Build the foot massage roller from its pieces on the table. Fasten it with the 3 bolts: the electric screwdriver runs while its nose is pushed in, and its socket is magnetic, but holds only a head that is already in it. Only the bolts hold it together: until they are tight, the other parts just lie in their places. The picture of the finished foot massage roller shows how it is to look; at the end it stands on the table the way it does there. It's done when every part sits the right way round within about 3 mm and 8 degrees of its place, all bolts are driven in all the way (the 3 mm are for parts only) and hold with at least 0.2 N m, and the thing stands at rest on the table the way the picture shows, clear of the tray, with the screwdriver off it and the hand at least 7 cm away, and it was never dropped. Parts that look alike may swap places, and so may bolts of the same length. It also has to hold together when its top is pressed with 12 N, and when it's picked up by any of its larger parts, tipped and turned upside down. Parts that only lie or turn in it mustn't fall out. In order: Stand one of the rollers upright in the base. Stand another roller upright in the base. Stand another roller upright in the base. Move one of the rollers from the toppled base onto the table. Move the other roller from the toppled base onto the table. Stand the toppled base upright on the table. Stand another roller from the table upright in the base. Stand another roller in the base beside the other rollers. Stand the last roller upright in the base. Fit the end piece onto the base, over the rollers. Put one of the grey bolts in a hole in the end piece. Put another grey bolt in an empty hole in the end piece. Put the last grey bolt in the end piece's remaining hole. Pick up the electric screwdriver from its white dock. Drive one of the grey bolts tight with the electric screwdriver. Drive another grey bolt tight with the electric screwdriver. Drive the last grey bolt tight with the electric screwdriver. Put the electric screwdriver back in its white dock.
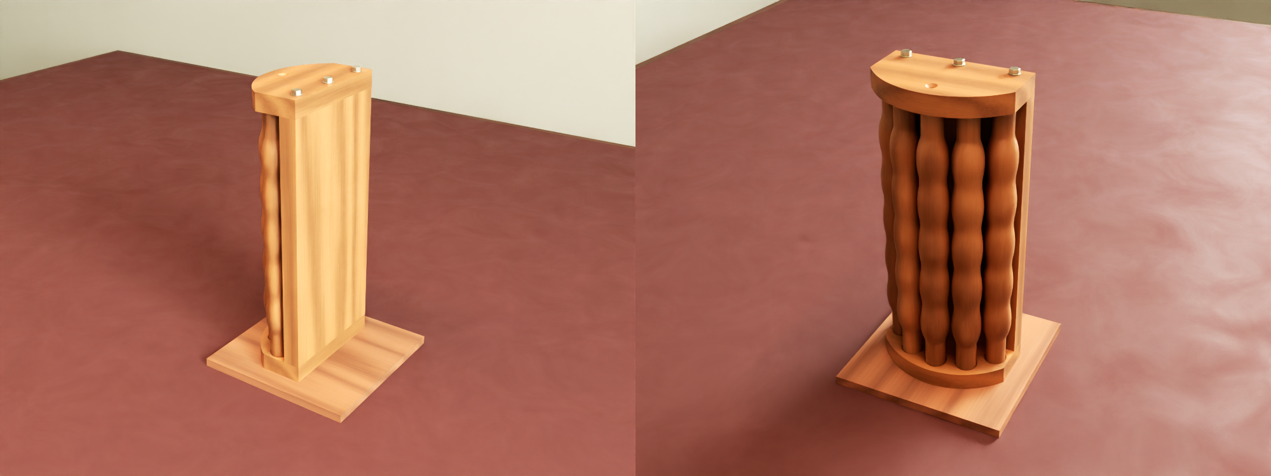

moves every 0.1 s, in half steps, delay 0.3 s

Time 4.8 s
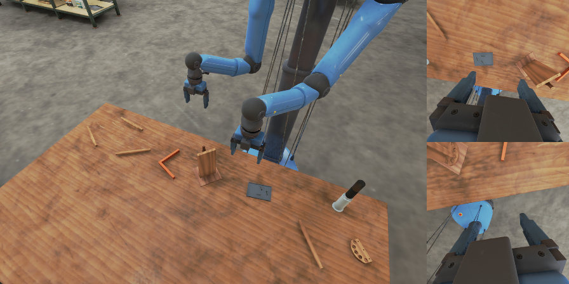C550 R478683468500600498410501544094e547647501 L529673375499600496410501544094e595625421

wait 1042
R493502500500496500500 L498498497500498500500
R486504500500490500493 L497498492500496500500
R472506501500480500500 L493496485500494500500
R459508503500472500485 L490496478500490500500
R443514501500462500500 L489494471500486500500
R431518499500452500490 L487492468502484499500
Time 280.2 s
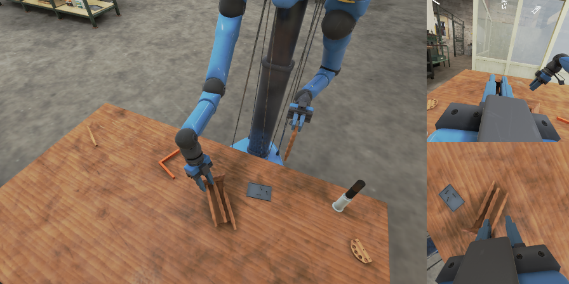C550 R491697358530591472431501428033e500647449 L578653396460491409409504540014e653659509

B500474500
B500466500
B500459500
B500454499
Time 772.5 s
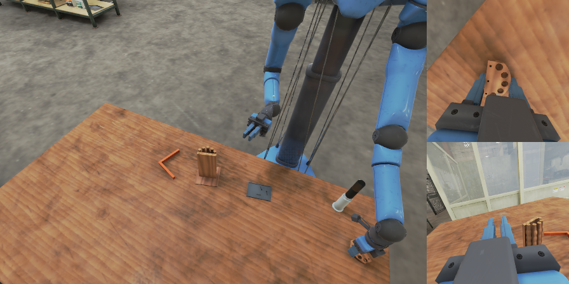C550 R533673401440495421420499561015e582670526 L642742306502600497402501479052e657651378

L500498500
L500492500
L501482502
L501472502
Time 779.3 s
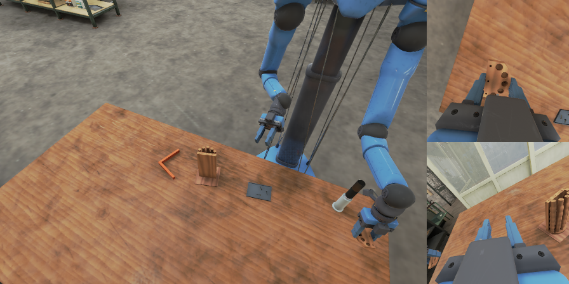C550 R551673392458528414420533550041e576673520 L633709315490597477405498531052e661669402

R561496473508462450507 L465430558471548528500
R558494475508460450500 L468434561470546535500
R554492477508460450507 L471438566473544539500
R550492478508458452500 L469440570475542542500
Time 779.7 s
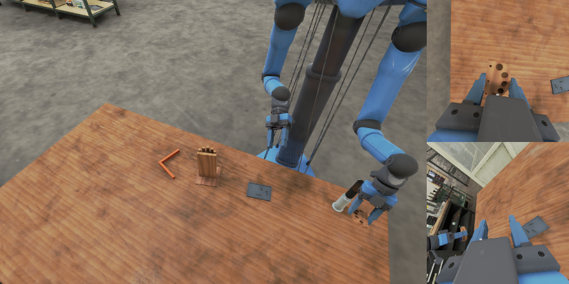C550 R565672386494543410428560534055e579675511 L625692327464586464425495566052e666675417

R546490480509456454507 L468444573477540546500
R546490483510456456500 L472448575482540550500
R546488483510454456507 L474452578486538552500
R544488484510454456500 L475454580488536552500
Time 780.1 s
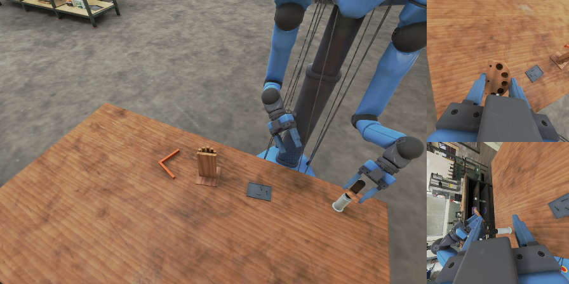C550 R576670382533543416442580519068e580677501 L619680341434567466448492585052e670677428

R539486487511454458507 L476456582491536553500
R537486491512454459500 L478462581496536550500
R535484492513454461506 L481468574500532545500
R532486491512456464500 L484476560503526538500
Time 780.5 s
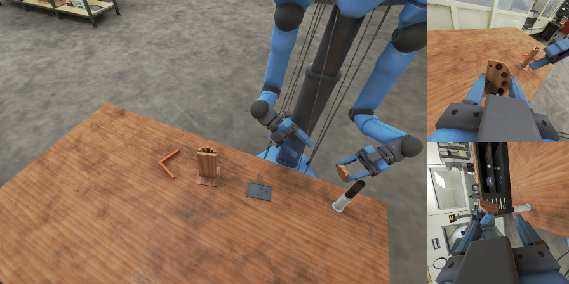C550 R587667378576528441470595508083e572678480 L612669361405529487483488598052e673678443

R529486493511462469503 L488484545504520528500
R525488494508468476500 L492490529504514517500
R517492496507476481500 L496494517501508509500
R511494498505484490500 L498498508500504504500
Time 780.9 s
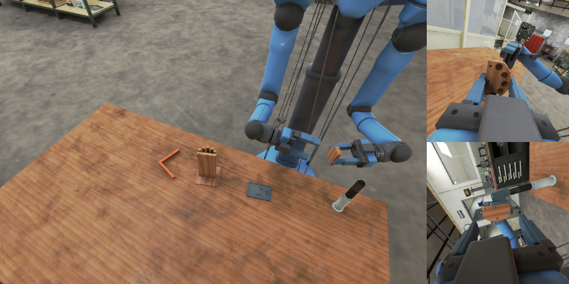C550 R594664376595508471495599511092e567674465 L608664375400502507507486599052e673678448

R507496500503492493500
R503500501
hold
hold
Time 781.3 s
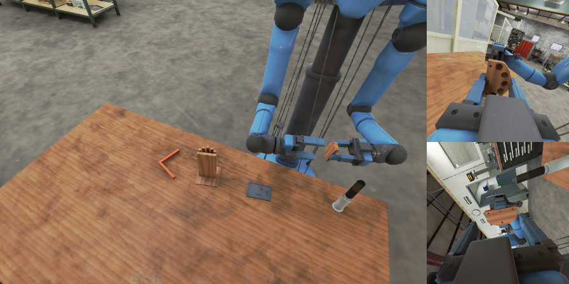C550 R596662375599500484502599514092e565672459 L608664377401498511511485598052e674678448

hold
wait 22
R506500501500498500500
R512502500
R522504500500498500500
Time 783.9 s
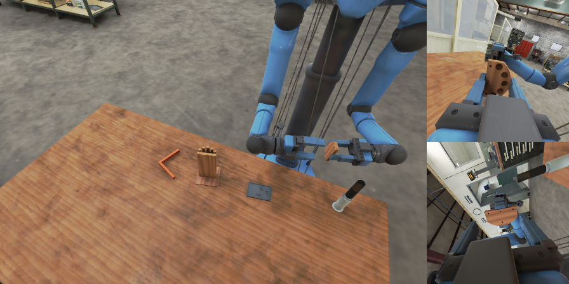C550 R597663375599499484503599515092e565672458 L608664377401498511511485598052e674678448

R531506500
R535506499499498498500
R535506499
R529506498500498500500
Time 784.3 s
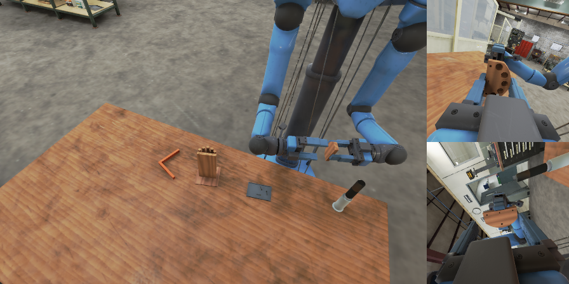C550 R601664375599499486503599515092e567672458 L608664377401498511511485598052e674678448

R525504498
R516502499
R507500500
R503500501
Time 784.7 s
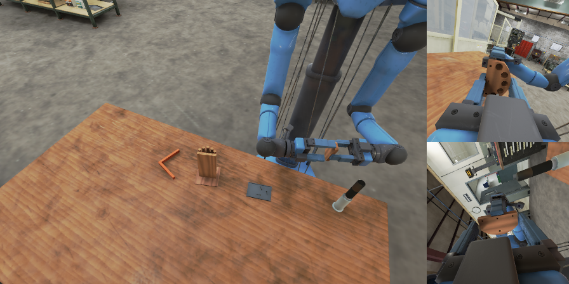C550 R608665375599498487503599515092e569673458 L608664377401498511511485598052e674678448

hold
R500500500500500500460
R500500500500500500460
R500500500500500500460
hold
R498500501500500500490
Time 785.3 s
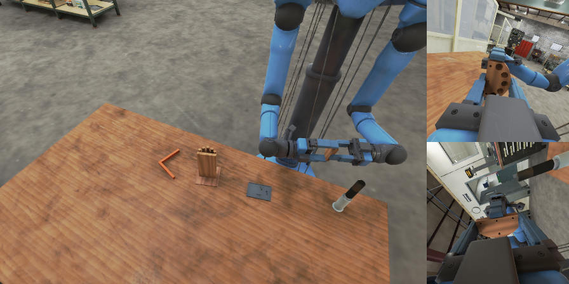C550 R609665375599498487503599515092e569673458 L608664377401498511511485598052e674678448

R498500501500500500490
R500500500500500500490
hold
hold
hold
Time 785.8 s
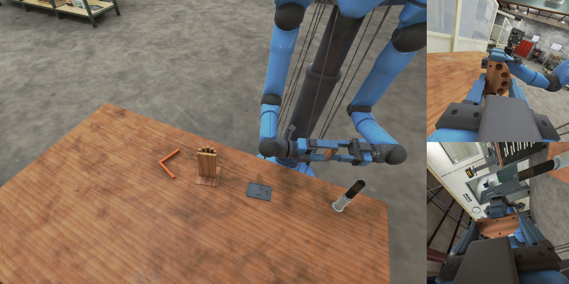C550 R609665375599498487504599514086e569673458 L608664377401498511511485598052e674678448

hold
L500498500500500500505
hold
L500498500501500502515
hold
L500500500500500500489
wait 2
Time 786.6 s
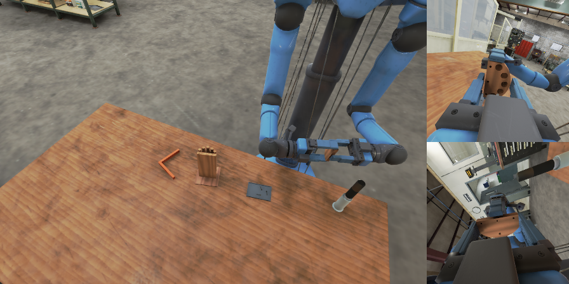C550 R609665375599498487504599515086e569673458 L608664377401498511511485598067e674678448

hold
L501500502500500500508
hold
hold
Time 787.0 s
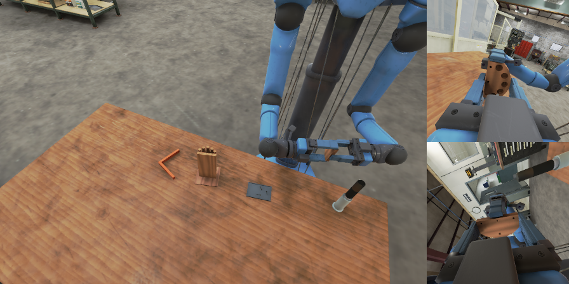C550 R609665375599498487504599515086e569673458 L608664377401498511511485598054e674678448

hold
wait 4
L500500500500500500504
hold
hold
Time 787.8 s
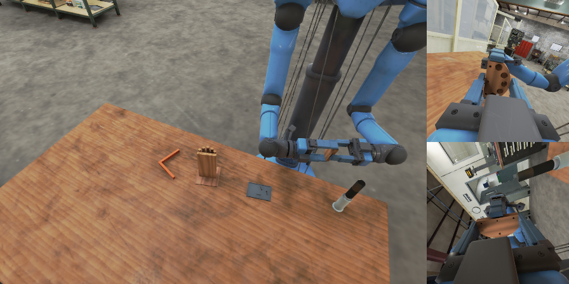C550 R609665375599498487504599515086e569673458 L608664377401498511511485598062e674678448

L502498499
L506500498
L519502497
L533502496
L543502494
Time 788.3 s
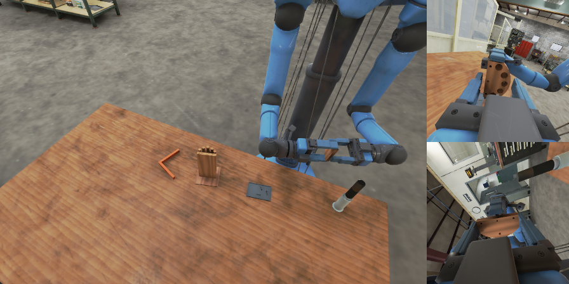C550 R609665375599498487504599515086e569673458 L608664377401498511511485598066e673678448

L548502493
L541500493
L526500496
L513500499
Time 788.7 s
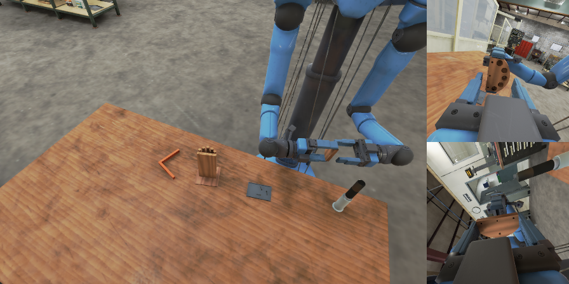C550 R609665375599498487504599515086e569673458 L616664376401498511511485598066e673678447

hold
hold
hold
hold
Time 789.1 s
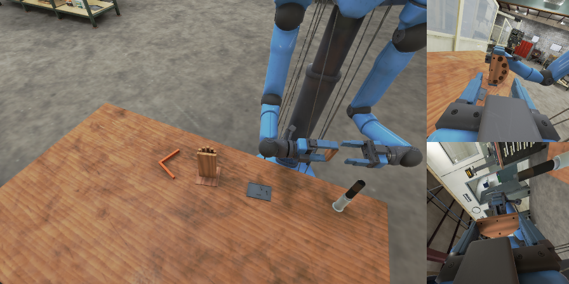C550 R609665375599498487504599515086e569673458 L621665375401498511511484598066e672678446

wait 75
R501492502 L500492500e500492500
R501478502e500478500 L500478500e500478500
R500464500e499462498 L500464500e500462500
R498452501e499450498 L501452502e500452500
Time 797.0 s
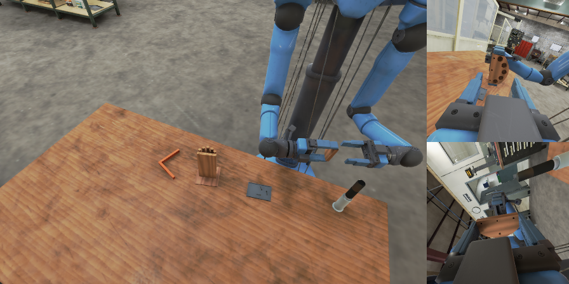C550 R609665375599498487504599515086e569673458 L621664375401498511511484598066e672678446

R498444501e500442500 L501444502e501442502
R500440500e500436500 L500440500e501436502
R500436500e500428500 L500438500e501428502
R501440502e501424502 L500440500e499424503
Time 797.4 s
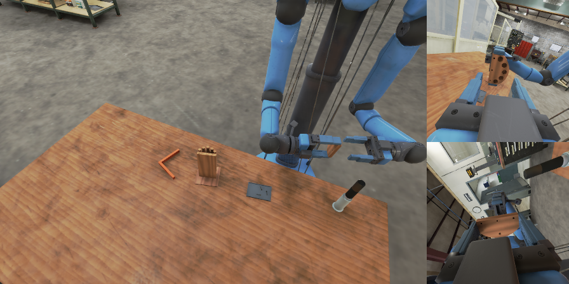C550 R609657375599498487504599515086e569665458 L621657375401498511511484598066e672671446

R501448502e500424504 L500448500e499422503
R501458502e500428504 L500458500e500426504
R500472500e500440504 L500472500e500438504
R500488500e500458504 L500486500e500456504
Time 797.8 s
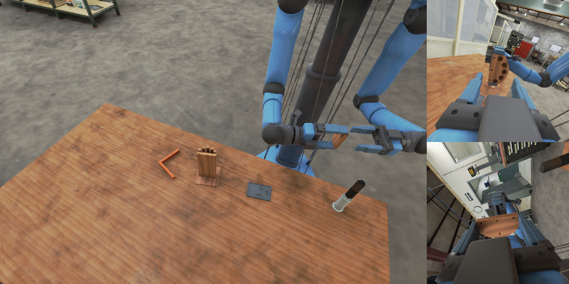C550 R609644375599498488503599514086e569655458 L621643375401498511511484598066e672661446

hold
hold
hold
R500496500
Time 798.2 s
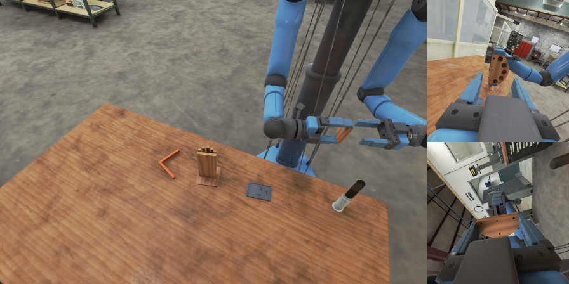C550 R609637375599498487504599514086e569645458 L621637375401498511511484598066e672651446

hold
hold
hold
hold
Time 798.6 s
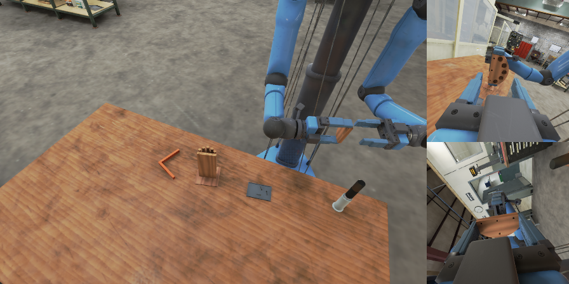C550 R609638375599498487504599515086e569645458 L621637375401498511511484598066e672650446

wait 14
B500496500
B500489500
B500480500
B501472500
B501464500
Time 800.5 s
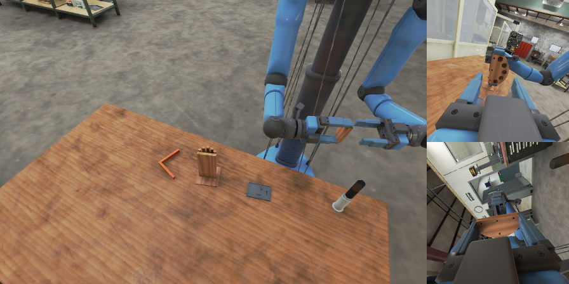C550 R608638375599499487503599515086e567645459 L620637375401498511511484598066e671650447

B501457500
B501452500
B501447500
B501444500
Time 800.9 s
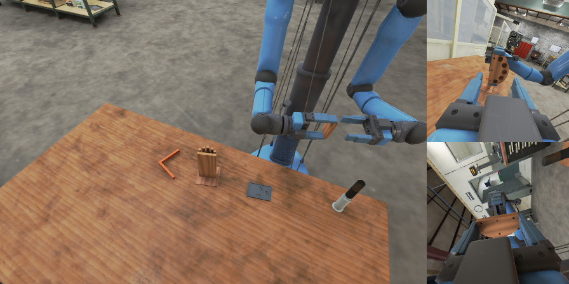C550 R593637382599498487504599515086e553645466 L606637382401498511511484598066e657650453

B501442500
B501441500
B501440500
B502442500
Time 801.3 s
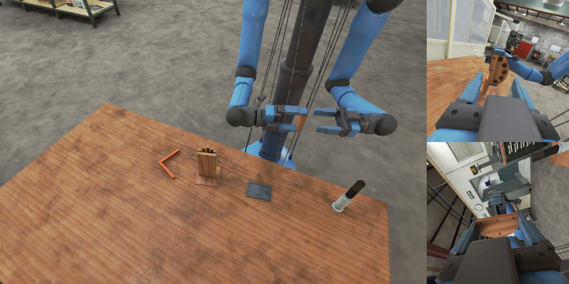C550 R571637392599498487504599515086e531645476 L583637392401498511511484598066e634650464

L500500500 B502445500
B501449500
B500453500
B501460500
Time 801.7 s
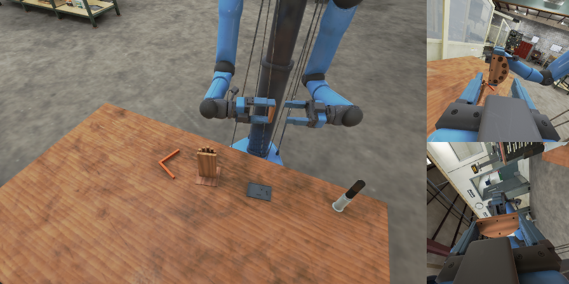C550 R547637404599498487504599514086e508645487 L559637404401498511511485598066e611650474

B501467500
B500475500
B500483500
B501492500
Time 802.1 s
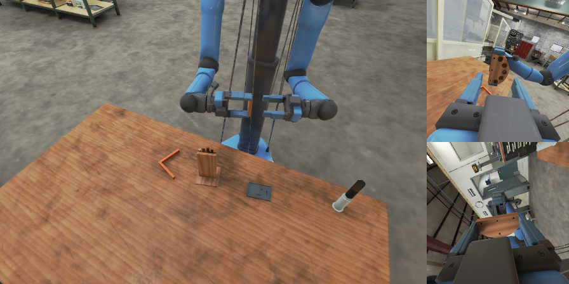C550 R530637411599498487504599514086e491645495 L542637411401498511511485598066e594650482

hold
hold
hold
hold
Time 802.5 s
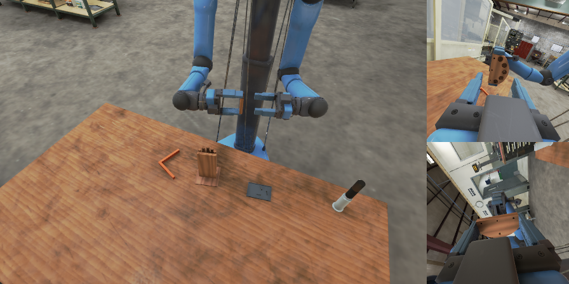C550 R526637413599498487504599514086e487645497 L538637413401498511511485598066e590650484

hold
hold
hold
hold
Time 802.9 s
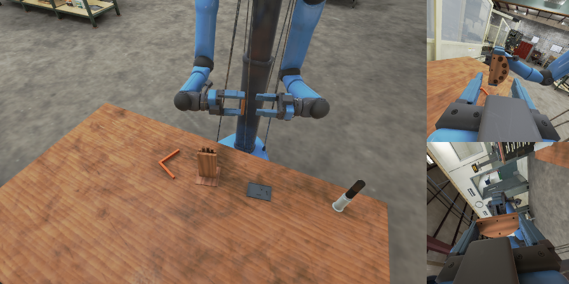C550 R527637413599498487504599515086e487645496 L539637413401498511511484598066e590650484

hold
hold
hold
hold
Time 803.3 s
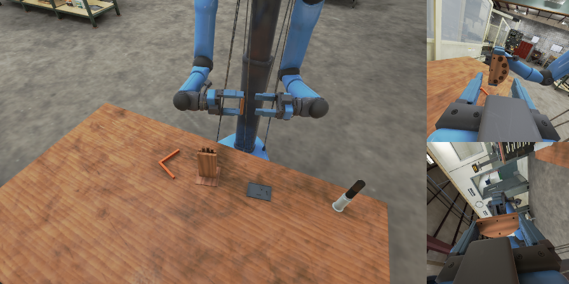C550 R527637413599498487504599515086e487645497 L539637413401498511511484598066e590650484

hold
hold
hold
hold
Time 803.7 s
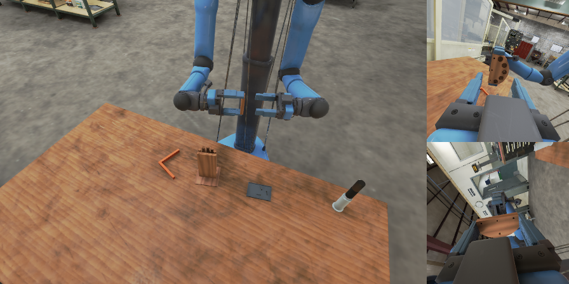C550 R527637413599498487504599515086e487645496 L539637413401498511511484598066e590650484

hold
hold
hold
hold
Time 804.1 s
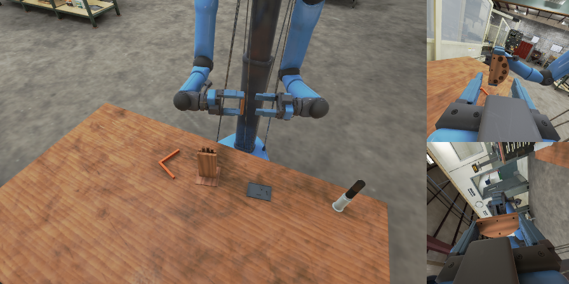C550 R527637413599498487504599515086e487645497 L539637413401498511511484598066e590650484

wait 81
R498502501499500503500 L500502500499498498503
R497506499499500506500 L499506498500496496500
R491512496499502513500 L496510498498494489496
R485522495500502522500 L493518493496488483500
R479534492498504530500 L491526489496482474490
